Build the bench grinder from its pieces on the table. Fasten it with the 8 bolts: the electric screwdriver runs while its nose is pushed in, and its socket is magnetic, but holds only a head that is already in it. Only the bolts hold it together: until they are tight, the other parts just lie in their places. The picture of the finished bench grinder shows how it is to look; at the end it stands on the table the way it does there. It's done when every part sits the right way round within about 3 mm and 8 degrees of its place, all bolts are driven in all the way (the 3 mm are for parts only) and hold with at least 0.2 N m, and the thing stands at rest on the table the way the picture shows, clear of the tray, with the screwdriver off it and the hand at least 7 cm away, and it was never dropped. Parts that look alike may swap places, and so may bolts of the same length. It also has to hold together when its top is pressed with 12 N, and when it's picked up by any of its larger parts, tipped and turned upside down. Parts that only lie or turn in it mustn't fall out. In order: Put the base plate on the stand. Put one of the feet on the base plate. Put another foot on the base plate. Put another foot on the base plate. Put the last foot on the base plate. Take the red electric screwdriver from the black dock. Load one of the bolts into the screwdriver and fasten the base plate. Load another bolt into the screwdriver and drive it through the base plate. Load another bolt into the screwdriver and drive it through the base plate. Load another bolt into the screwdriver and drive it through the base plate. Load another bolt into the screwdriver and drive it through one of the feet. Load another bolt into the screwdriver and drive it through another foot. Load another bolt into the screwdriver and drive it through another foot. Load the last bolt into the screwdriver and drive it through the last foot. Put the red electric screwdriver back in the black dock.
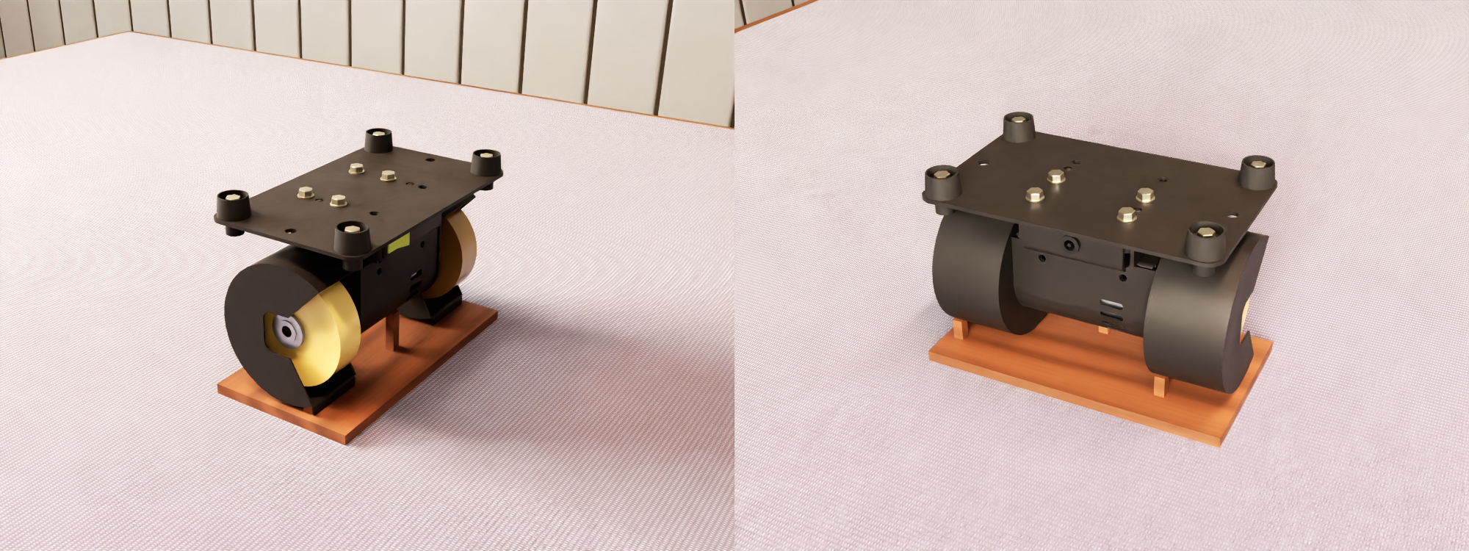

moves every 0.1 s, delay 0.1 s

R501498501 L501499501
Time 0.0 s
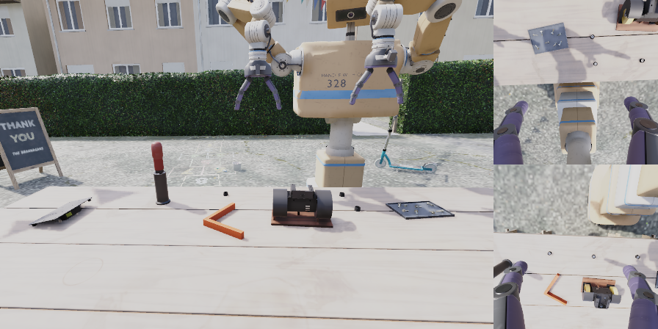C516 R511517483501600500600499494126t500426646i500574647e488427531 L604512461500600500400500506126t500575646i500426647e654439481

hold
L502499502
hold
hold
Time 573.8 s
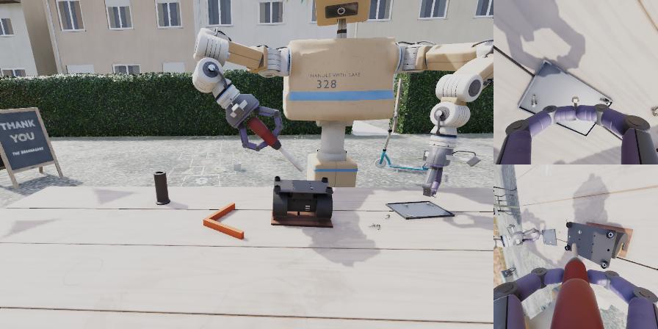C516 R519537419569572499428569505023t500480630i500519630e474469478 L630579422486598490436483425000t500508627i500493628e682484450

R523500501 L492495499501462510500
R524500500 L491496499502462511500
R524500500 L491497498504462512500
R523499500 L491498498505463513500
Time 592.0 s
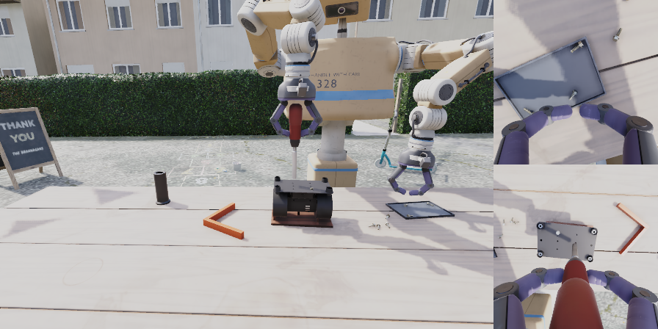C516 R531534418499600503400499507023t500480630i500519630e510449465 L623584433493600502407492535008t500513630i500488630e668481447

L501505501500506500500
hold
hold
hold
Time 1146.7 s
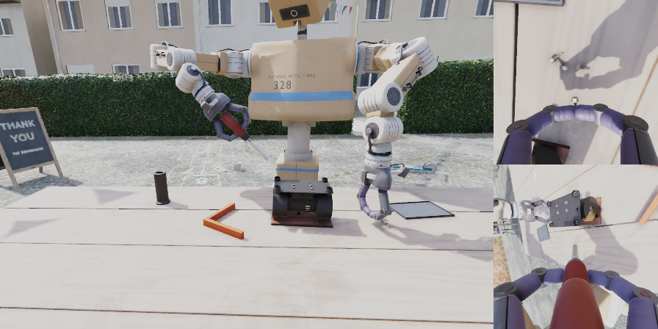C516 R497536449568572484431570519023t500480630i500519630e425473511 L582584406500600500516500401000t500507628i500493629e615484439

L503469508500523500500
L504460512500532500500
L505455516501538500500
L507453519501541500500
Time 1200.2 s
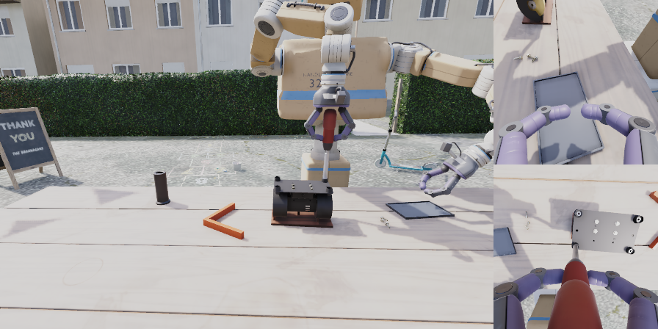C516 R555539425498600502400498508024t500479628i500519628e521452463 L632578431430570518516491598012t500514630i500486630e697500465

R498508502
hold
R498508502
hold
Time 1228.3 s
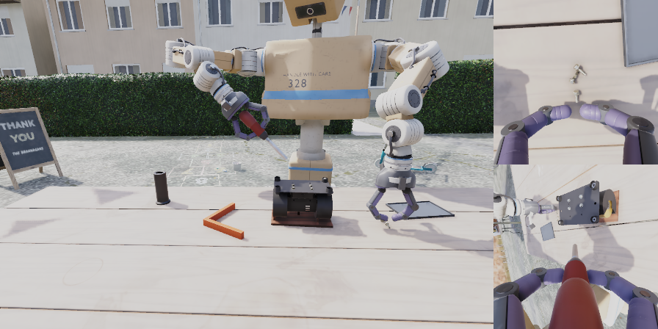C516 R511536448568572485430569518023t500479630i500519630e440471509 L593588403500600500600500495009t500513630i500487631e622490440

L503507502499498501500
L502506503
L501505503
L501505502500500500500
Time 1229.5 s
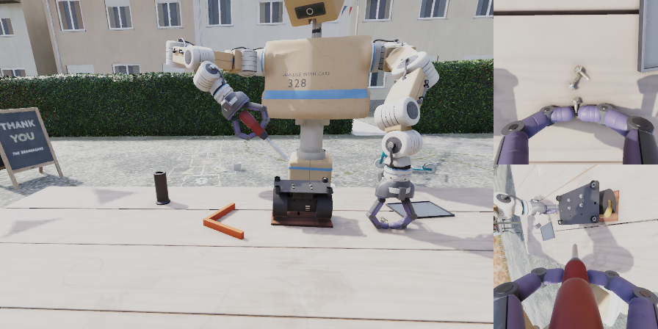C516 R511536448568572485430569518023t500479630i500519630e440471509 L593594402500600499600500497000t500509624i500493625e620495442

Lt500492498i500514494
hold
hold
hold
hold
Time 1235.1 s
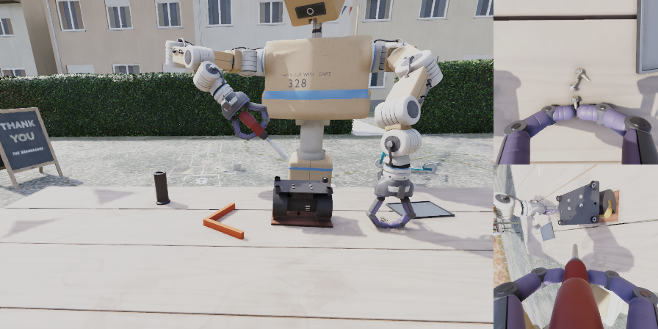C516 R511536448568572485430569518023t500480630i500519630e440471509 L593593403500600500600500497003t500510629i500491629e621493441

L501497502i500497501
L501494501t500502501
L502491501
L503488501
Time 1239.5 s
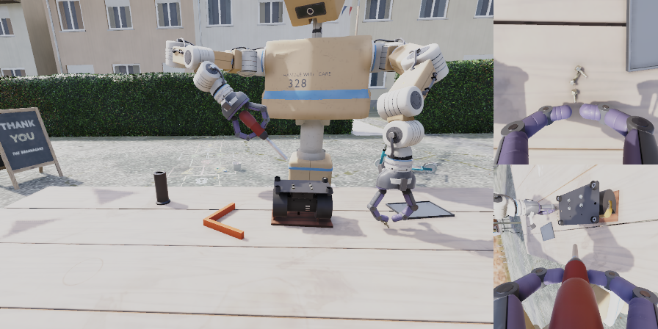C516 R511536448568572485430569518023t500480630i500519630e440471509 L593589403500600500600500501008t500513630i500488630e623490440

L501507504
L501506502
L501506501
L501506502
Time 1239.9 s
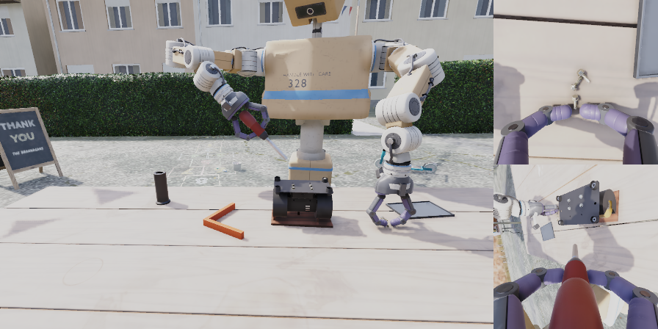C516 R511536448568572485430569518023t500480630i500519630e440471509 L593592404500600501600500504008t500513630i500488630e621493441

L502505502
L502506502
L502509502
L502510503t500498502i500502502
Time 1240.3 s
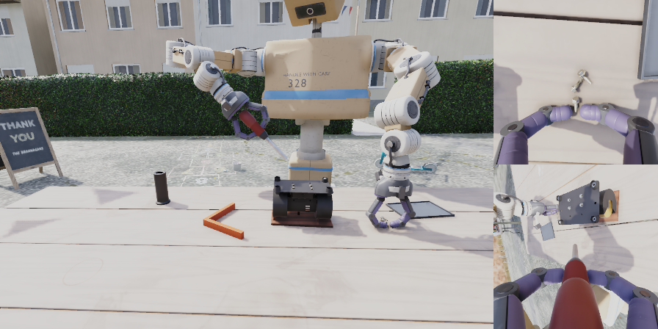C516 R511535449568572485430569518023t500480630i500519630e440471509 L593594404500600500600500504008t500512627i500488628e620495442

L502510503t500497500i500505499
L502510503t500492498i500512495
Lt500489495i500518490
Li500514493
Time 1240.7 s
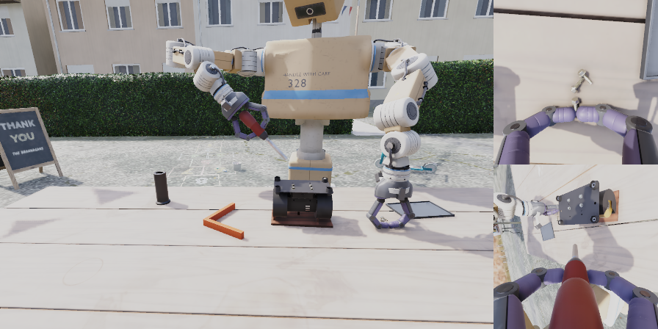C516 R511536448568572485430569518023t500480630i500519630e440471509 L593594403500600500600500504000t500509624i500492625e619496442

Lt500492498i500514494
hold
hold
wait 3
L502505504
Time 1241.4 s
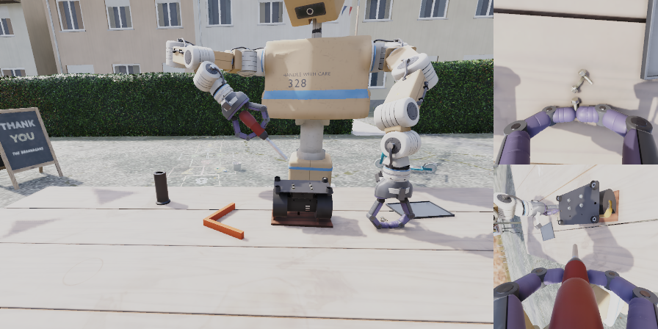C516 R511536448568572485430569518023t500480630i500519630e440471509 L593594403500600500600500504000t500509624i500493625e620496442

L502502504
L502499504
L502497504i500514492
L502494504t500492496
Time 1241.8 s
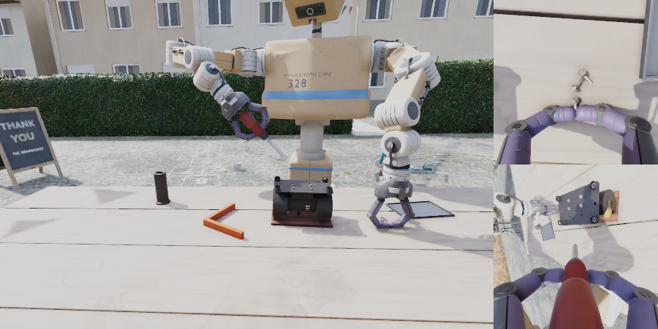C516 R511536448568572486430569518023t500480630i500519630e440471509 L593594404500600500600500504000t500508627i500493627e621494442

L502491504t500488494i500517489
L503484503
L503479502i500518488
L503485502i500519487
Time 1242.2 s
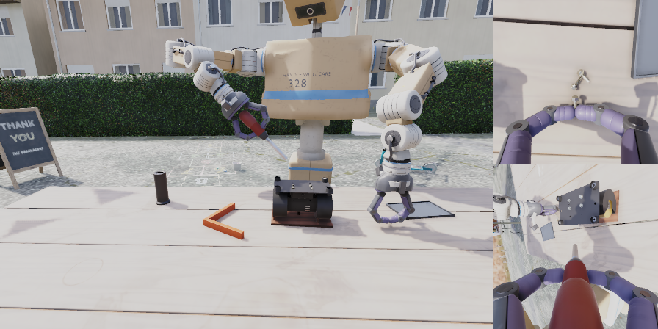C516 R511535448568572485430569518023t500480630i500519630e440471509 L594588404500600500600500504000t500507628i500493629e625490440

Li500519486
hold
hold
hold
hold
hold
Rt500513493
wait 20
R504498500 L501497502
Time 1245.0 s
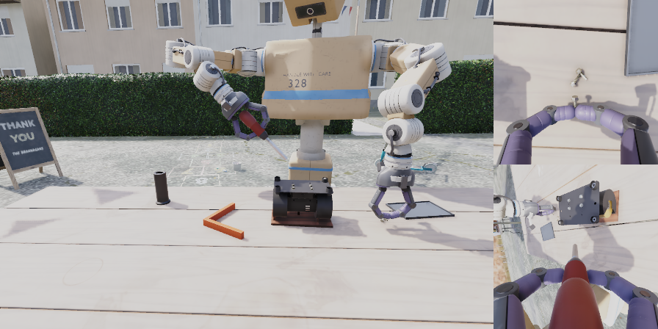C516 R511536448568572485430569518023t500479630i500519630e440471509 L594587404500600500600500504000t500507628i500493629e625489440

R509498499 L501495502501498501500
R516499498 L502492503502495503500
R523500497 L503489504504492504500
R529501494 L504488507507487506500
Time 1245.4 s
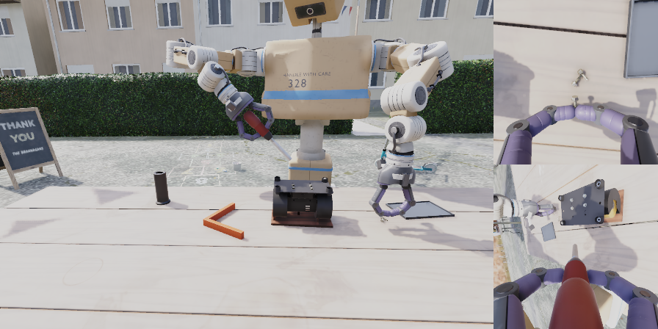C516 R517536447568572486430569518023t500480630i500519630e442472505 L594584405497600504599503511000t500507628i500493629e628488439

R532500493 L505490509509482509500
R535501493 L505491511510480510500
R538502493 L504492513511478510500i500519485e526503499
R539503493e524503475 L504495515511478510500
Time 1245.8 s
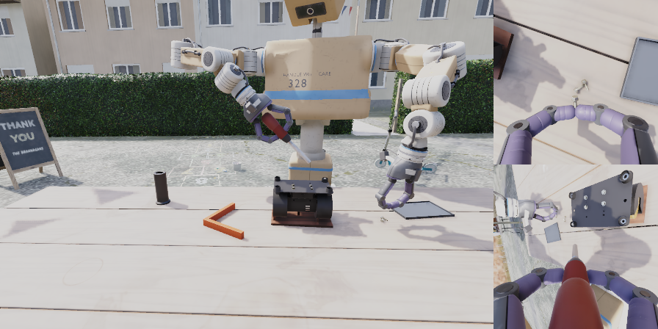C516 R532538443568572486430569518023t500480630i500519630e449474495 L595580409481597515590512541000t500507628i500493629e639488438

R538505493 L504496516511479511500e532510504
R539505492e528504476 L504496516510479511500
R539507492 L506498517511478511500
R538506491 L505496516511478511500
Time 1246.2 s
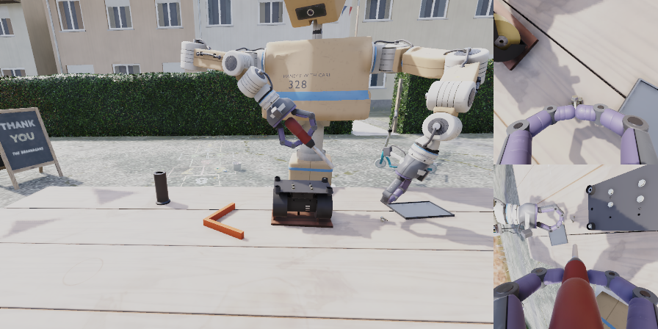C516 R549541438568572486430569518023t500480630i500519630e461475485 L596579415460590520570515570000t500507628i500493629e655493441

R536513493 L505498517511479511500
R534514495 L504498517510479511500
R532513496 L504499517511478511500
R528512497 L504499516510480510500
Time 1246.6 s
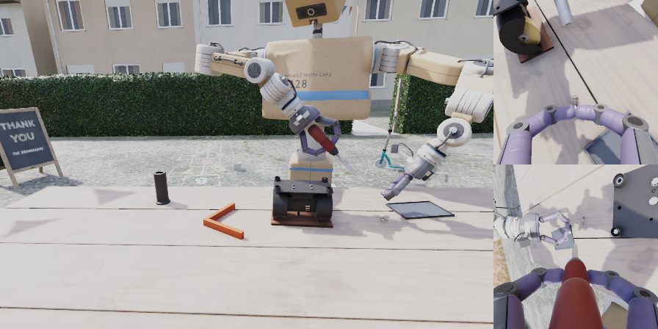C516 R565547435568572486430569518023t500480630i500519630e474480478 L598579422441579517541511591000t500507628i500493629e672500449

R523512498 L503499514508483509500
R518511498 L501498511506488507500
R513510499 L500498506504493504500
R508507499 L500499503502496502500
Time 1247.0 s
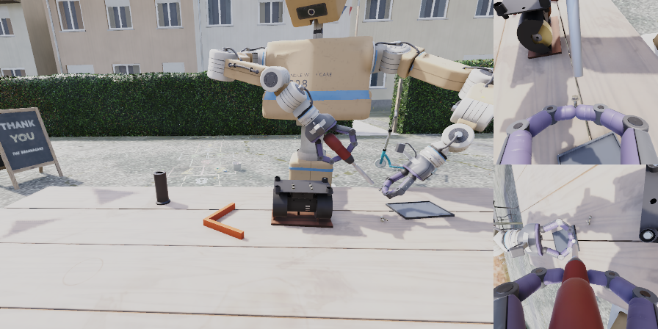C516 R574553433568572486430569518023t500480630i500519630e483485475 L599578425431571512522504598000t500507628i500493629e680504456

R504503500
R501500500
R500499501 L500497502
hold
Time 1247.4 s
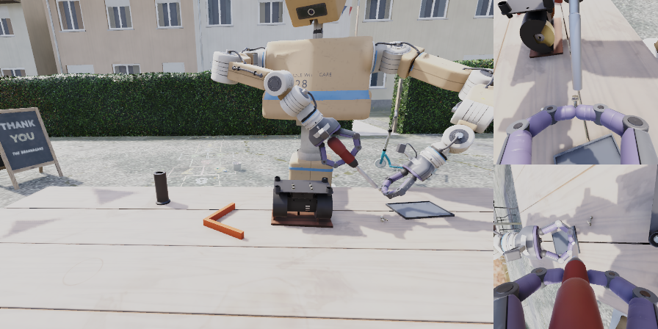C516 R575554433568572486430569518023t500480630i500519630e485486475 L599578426430571512520504598000t500507628i500493629e680504457

L499499501
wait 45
Lt500490493
hold
hold
hold
hold
Li500519484
hold
hold
Ri500477485
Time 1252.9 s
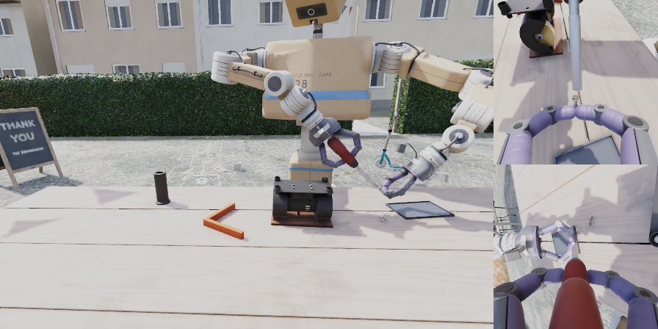C516 R575554433568572485430569518023t500479630i500519630e485486475 L599578425430571512520504598000t500507628i500493629e680504456

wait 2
R500498501
R502499499
R504499498
R502499499 L500498501
R500499500
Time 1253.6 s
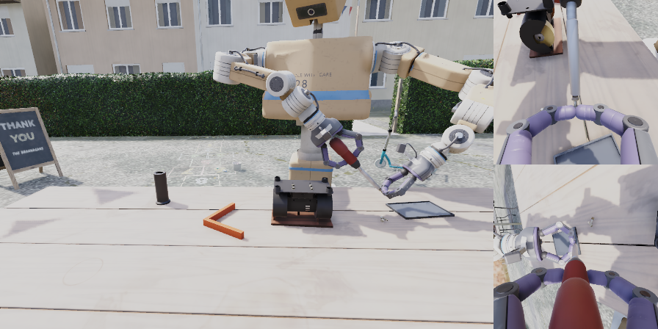C516 R577555432568572486430569518023t500479630i500519630e486486474 L599578425430571512520504598000t500507628i500493629e680504456

R500499500
R501498501498499501500 L499498502
R501498501495496502500
R500498502496496501500
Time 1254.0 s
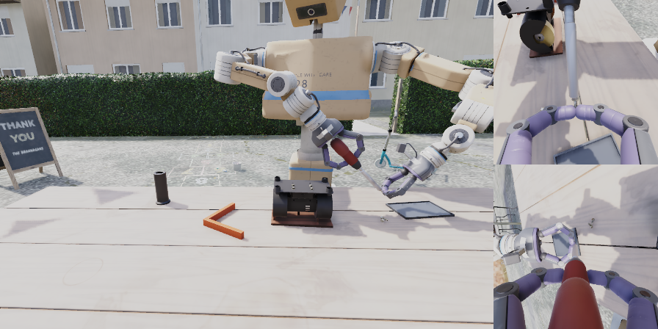C516 R577555431567573485429569514023t500479630i500519630e487485474 L599578426430571512520504598000t500507628i500493629e680504457

R500499502501501499500
R500499502506506498500
R499499501508508498500
R499500501506506499500
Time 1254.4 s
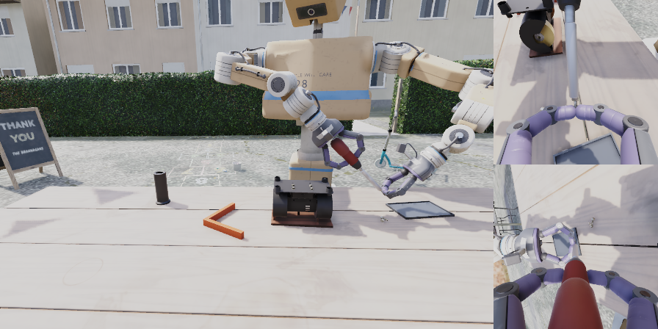C516 R577555431568572485431569523023t500479630i500519630e487487474 L599578426430571512520504598000t500507628i500493629e680504457

R500500501501501500500
R500499502497497501500
R499498502496496501500
R499498501496497501500
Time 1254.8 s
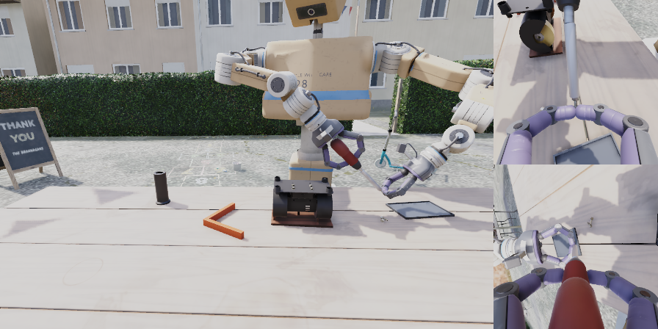C516 R577555431568572485431569521023t500479630i500519630e487486474 L599578426430571512520504598000t500507628i500493629e680504457

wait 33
Ri500478486
hold
hold
hold
hold
hold
hold
hold
Lt500490494
hold
hold
R498498502
R498497503
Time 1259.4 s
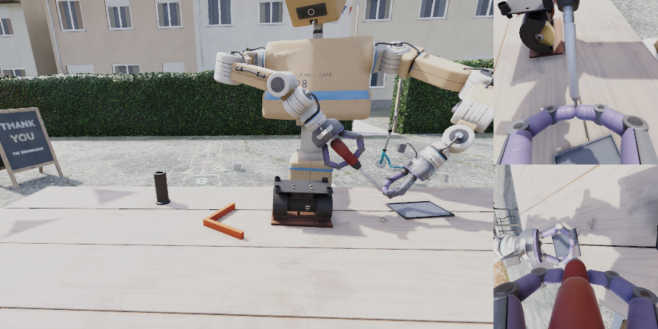C516 R577555431567572485430569519023t500479630i500519630e487486474 L599578426430571512520504598000t500507628i500493629e680504456

R500496504499501501500
R501496504498502502500
R501498503
R500499501499499501500
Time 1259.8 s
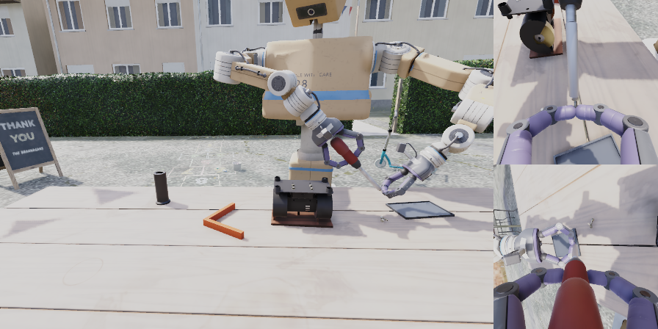C516 R577555432566573482429568519023t500479630i500519630e487485474 L599578426430571512520504598000t500507628i500493629e680504456

R500499501496496501500
R500498502495495501500
R500499502500500500500
R500499502505506499500
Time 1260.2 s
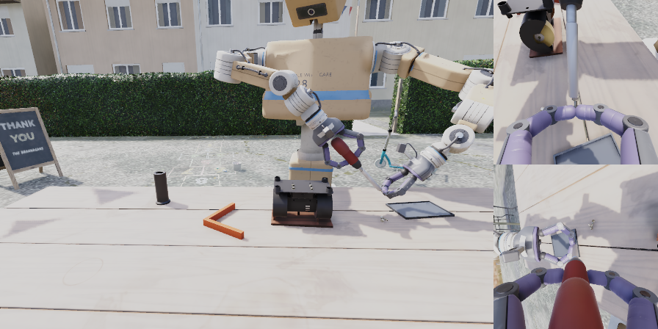C516 R578555432566573482428568513023t500479630i500519630e487485474 L599578425430571512520504598000t500507628i500493629e680504457

R501499502507508498500
R500499501506506498500
R500499501502502500500
R500498501498498501500
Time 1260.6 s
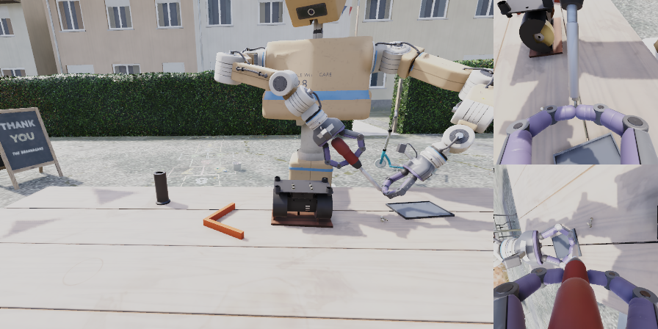C516 R578555432566573483431568525023t500479630i500519630e487486474 L599578426430571512520504598000t500507628i500493629e680504457

R499498502497496501500
R499498502497496501500
hold
hold
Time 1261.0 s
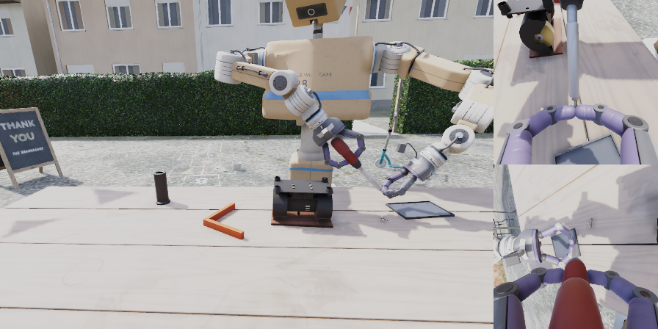C516 R578555432565574483429568519023t500479630i500519630e487485474 L599578426430571512520504598000t500507628i500493629e680504457

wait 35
R499498501
R497497501
R497497502
R499497503
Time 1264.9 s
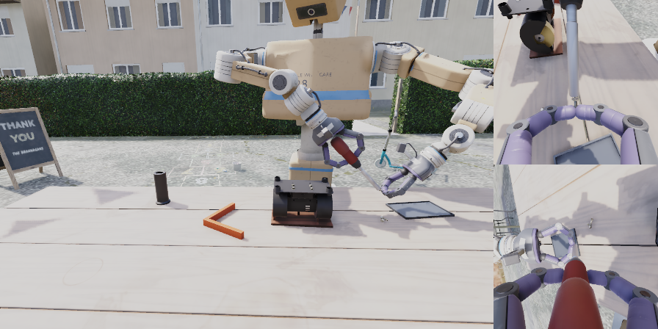C516 R577555432565574483429568519023t500479630i500519630e487485474 L599578425430571512520504598000t500507628i500493629e680504456

R501498502
hold
R501499501497498500500
R501499501494495501500
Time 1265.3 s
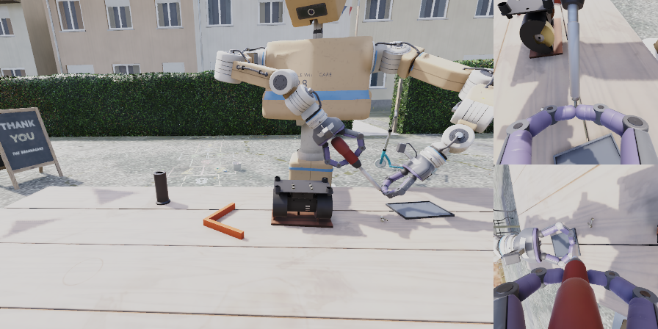C516 R578555432566573483429568517023t500479630i500519630e487485474 L599578426430571512520504598000t500507628i500493629e680504456

R500499502497497501500
R500498502503503499500
R499498501506507498500
R498498501507508498500
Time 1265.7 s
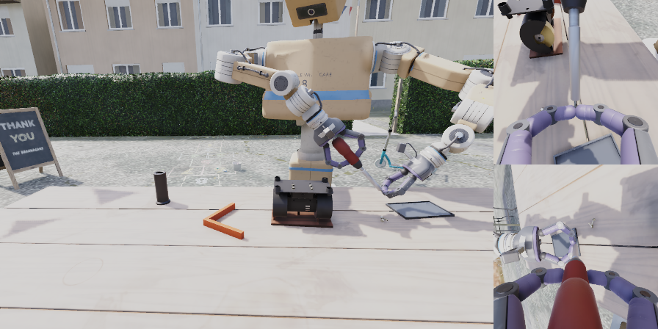C516 R578555432566573483429568520023t500479630i500519630e487486474 L599578426430571512520504598000t500507628i500493629e680504456

hold
R499498501500500500500
R499498501497497501500
R498498502496496501500
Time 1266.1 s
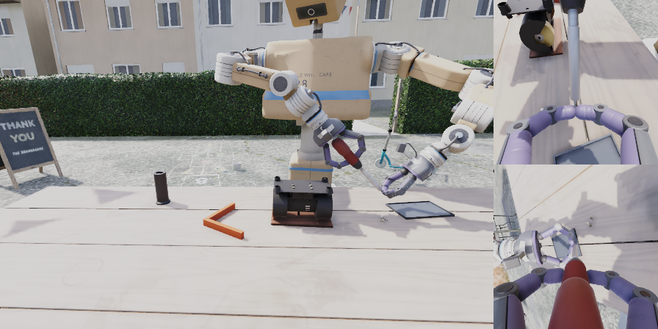C516 R578555432566573483430568522023t500479630i500519630e487486474 L599578426430571512520504598000t500507628i500493629e680504456

R498497502497497501500
hold
hold
hold
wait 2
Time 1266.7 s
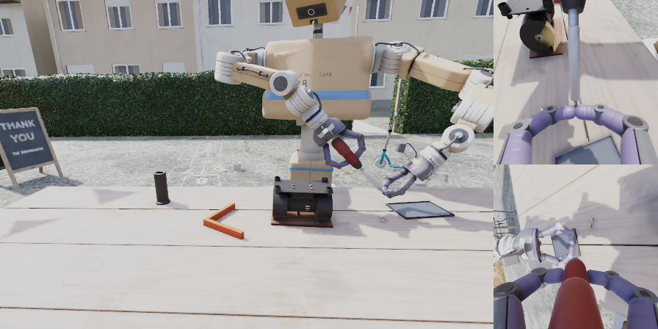C516 R578555432566573482429568519023t500479630i500519630e487486474 L599578426430571512520504598000t500507628i500493629e680504456

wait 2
R499498501 Li500519483
hold
R500498502
hold
R499498502
hold
Lt500494497i500513491
Lt500499500i500503499
